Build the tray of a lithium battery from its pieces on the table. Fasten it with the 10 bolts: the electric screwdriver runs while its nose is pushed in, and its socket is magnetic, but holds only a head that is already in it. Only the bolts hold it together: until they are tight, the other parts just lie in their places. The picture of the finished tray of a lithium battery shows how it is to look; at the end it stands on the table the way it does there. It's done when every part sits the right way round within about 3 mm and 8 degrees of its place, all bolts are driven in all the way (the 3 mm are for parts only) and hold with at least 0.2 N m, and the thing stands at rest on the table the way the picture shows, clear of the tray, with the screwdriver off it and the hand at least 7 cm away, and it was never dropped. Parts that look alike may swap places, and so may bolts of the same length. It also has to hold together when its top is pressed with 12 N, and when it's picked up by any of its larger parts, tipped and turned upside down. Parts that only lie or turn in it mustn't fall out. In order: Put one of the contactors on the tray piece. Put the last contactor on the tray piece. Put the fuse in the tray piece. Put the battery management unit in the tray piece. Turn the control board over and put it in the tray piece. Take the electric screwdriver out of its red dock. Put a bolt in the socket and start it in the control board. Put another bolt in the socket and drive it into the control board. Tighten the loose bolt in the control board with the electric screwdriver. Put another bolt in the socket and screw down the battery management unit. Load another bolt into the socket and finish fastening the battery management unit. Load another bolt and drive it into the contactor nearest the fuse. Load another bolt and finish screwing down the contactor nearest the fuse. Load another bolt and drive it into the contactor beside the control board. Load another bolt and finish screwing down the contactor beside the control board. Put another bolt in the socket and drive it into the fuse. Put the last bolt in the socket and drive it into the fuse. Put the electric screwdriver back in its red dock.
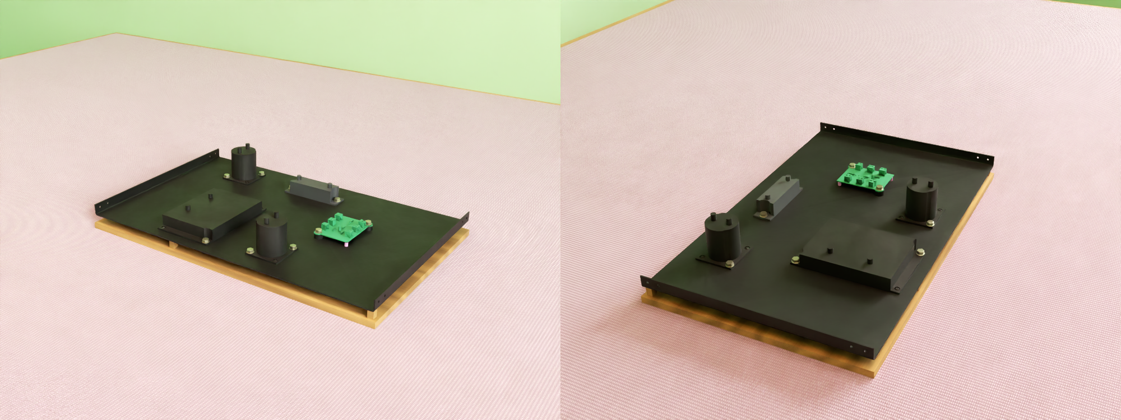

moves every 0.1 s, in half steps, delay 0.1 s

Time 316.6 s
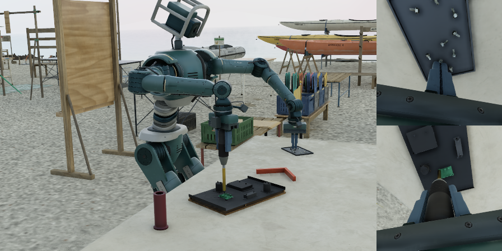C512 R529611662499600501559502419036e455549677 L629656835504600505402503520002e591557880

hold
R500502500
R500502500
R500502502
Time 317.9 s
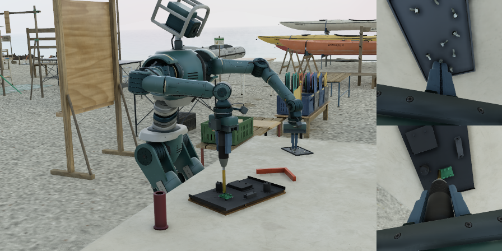C512 R529612662499600501559502419036e456549677 L629656835504600505402503520002e591557880

R500510498
R500512500
hold
hold
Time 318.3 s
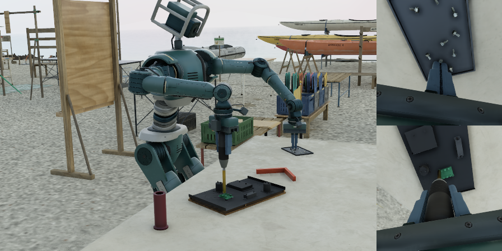C512 R529613662499600501559502419036e456550677 L629656835504600504402503520002e591557880

R500508500
hold
R500510500
hold
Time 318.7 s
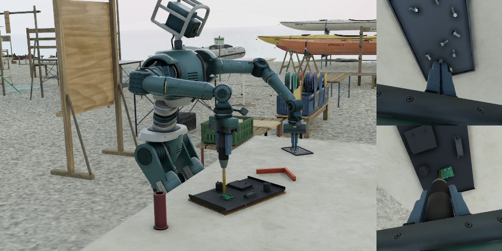C512 R529613662499600501559501419036e456550677 L629656835504600504402503520002e591557880

hold
hold
hold
hold
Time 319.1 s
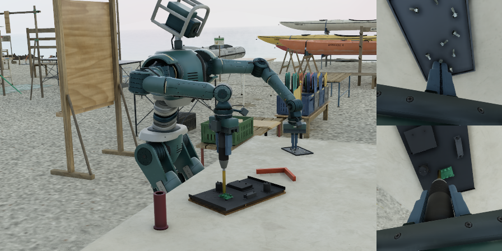C512 R529614662499600501559502419036e456550677 L629656835504600504402503520002e591557880

Re496528500
Le500500500
hold
R500502500
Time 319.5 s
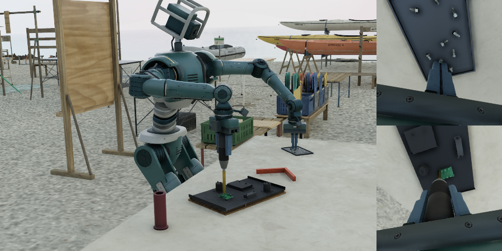C512 R529614662499600501559502419036e456552677 L629656835504600505402503520002e591557880

R500502500
R500490500
R500480502
R500464504
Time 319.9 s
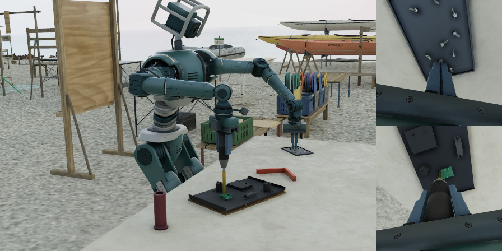C512 R529613662499600501559502419036e456551677 L629656835504600505402503520002e591557880

R499454506
R499460506
R500472504
R500482502
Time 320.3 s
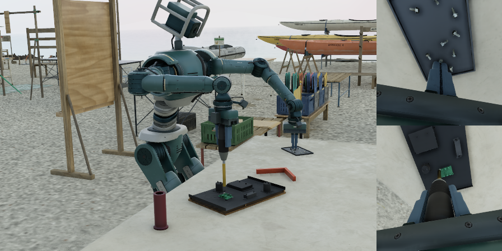C512 R529606663499600501559501419036e455550677 L629656835504600505402503520002e591557880

hold
hold
hold
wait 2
R500498500
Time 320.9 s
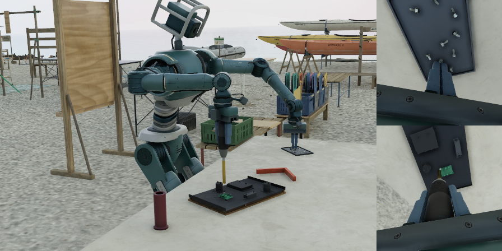C512 R529604663499600501559502419036e455550677 L629656835504600505402503520002e591557880

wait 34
R503496506 L500496500
R508496515500498500500 L500492500e497504508
R515494528500496500500 L495488493496500502500
R522494539500494500500 L488486485491502505500
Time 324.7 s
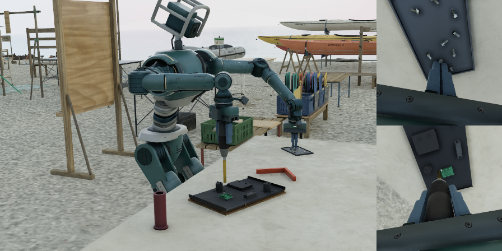C512 R530604665499600501560502420036e456550677 L629655835504600504402503520002e591557880

R530492554500492500500 L482482466485504506500
R539490567500490500500 L473482451479506510500
R546486579500488500500 L463484434470506515500
R549486588500486500500 L454488421464508518500
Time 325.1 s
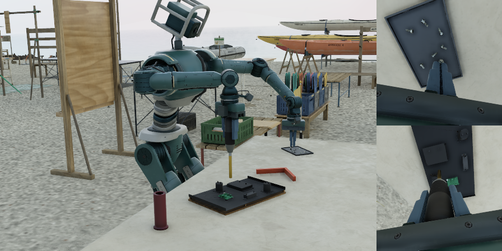C512 R537602676499600501564502424036e460549676 L625652827498600492403500523002e590557883

R551486590500486500500e560484501 L446492408458510520500
R549486590500486500500 L442494401453510521500
R551486590500486500500 L441494397451510521500
R550488592502486500500 L439494397450510519500
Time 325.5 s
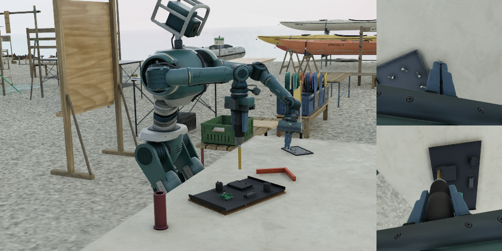C512 R549600697498600500573501431036e476546677 L612650804480589460405493532002e589564882

R553486590502486500500 L439490397448510518500
R553486590500486500500e580484523 L439490397448508518500
R553486590500486500500 L439490397450508517500
R553486590500486500500 L440490401450506517500e481572468
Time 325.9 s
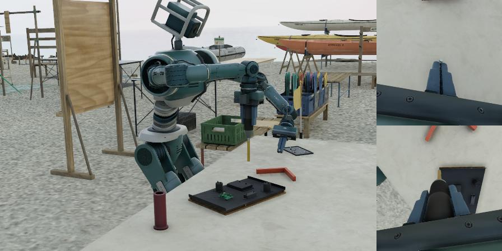C512 R559598714498600501579502438036e489545680 L600648785468569436408494540002e587574880

R551486590500486498500 L446486408452504515500
R551490590500486498500 L451490418456504513500
R551490590500486500500 L459492431463504510500
R551488590500486500500 L468492444469502509500
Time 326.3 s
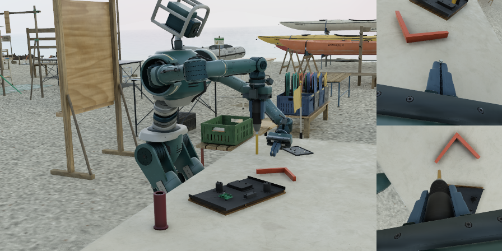C512 R570596733498600500585502447036e506542687 L589646767459541419410499545002e583589873

R549490590500488500500 L476496463479500506500
R549492586500488500500 L484498476488500503500
R542498573500488498500 L493498489
R534504560502490498500
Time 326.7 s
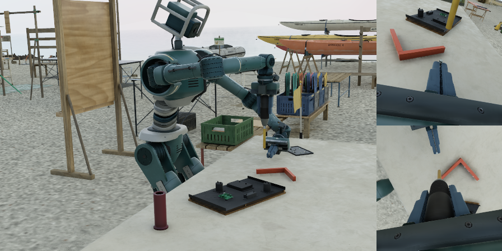C512 R580594751497600500589502455036e522541700 L585645759457528414411502545002e579597867

R525510543502494498500 L500500500500500500500
R519514532500496500500
R510518517
R503520508500498500500
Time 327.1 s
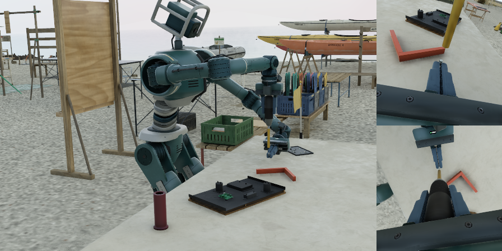C512 R585597760498600500591502459036e529542708 L585645759457528414411502545002e579598867

R500516500
R500508500
R500502500
hold
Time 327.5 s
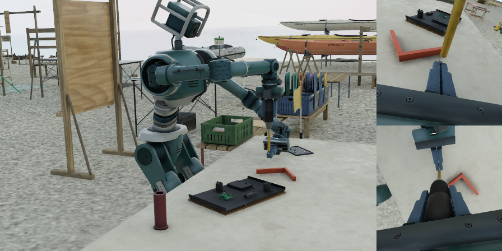C512 R585600760498600501591502459036e530544709 L585645759457528414411502545002e579598867

hold
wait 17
L500494502
L500490502
L500488500
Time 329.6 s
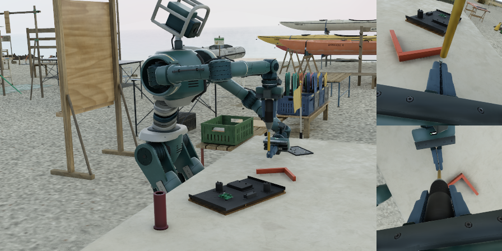C512 R585600760498600501591502459036e530544709 L585644759457528414411502545002e579597867

L498492500
L498494500
hold
L500496498
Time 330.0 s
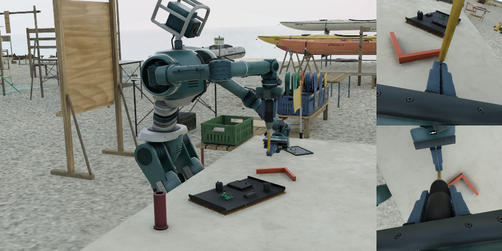C512 R585600760498600501591502459036e530544709 L585642760457528414411502545002e579597868

hold
L500496500
hold
L500498500
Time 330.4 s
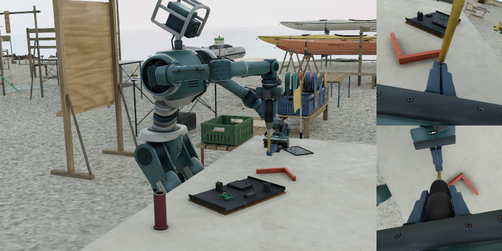C512 R585600760498600500591502459036e530544709 L585642759457528414411502545002e579596868

hold
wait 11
R500500500500512500500
R500500502500528500500
R500500502500536498500
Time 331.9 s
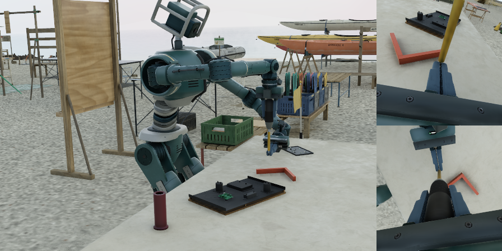C512 R585600760498600500590502457036e530544709 L585642759457528414411502545002e579596868

R498500502500538498500
R498500500500540500500
R498500500500540500500
R498500498500538500500
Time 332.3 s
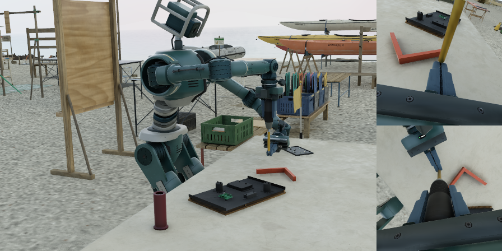C512 R585600760499600500575501434036e530543709 L585642759457528414411502545002e579596868

R500500498502538500500
R500500498502538500500
R502500500500538500500
R502500502500538500500
